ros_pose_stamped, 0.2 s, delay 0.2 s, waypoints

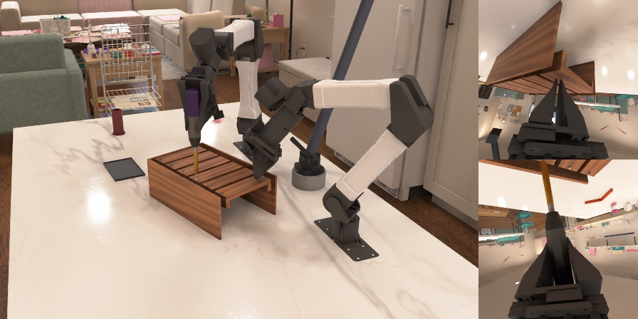R 369 71 1013, 51 68 -52, -80 60 0, 30. L 220 130 885, 56 -28 -78, 45 89 0, 5. Camera 699 1231 1443, -33 -86 -40, -93 36 0
right_pose: {position: {x: 0.3686, y: 0.0707, z: 1.0132}, orientation: {x: -0.390, y: 0.781, z: 0.217, w: 0.437}}
right_gripper: {position: 0.0299}
left_pose: {position: {x: 0.2200, y: 0.1300, z: 0.8847}, orientation: {x: 0.219, y: 0.918, z: -0.076, w: 0.322}}
left_gripper: {position: 0.0053}

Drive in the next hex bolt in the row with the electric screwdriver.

right_pose: {position: {x: 0.3799, y: 0.0436, z: 1.0198}, orientation: {x: -0.355, y: 0.797, z: 0.199, w: 0.447}}
right_gripper: {position: 0.0208}
left_pose: {position: {x: 0.2194, y: 0.1308, z: 0.8847}, orientation: {x: 0.222, y: 0.919, z: -0.077, w: 0.318}}
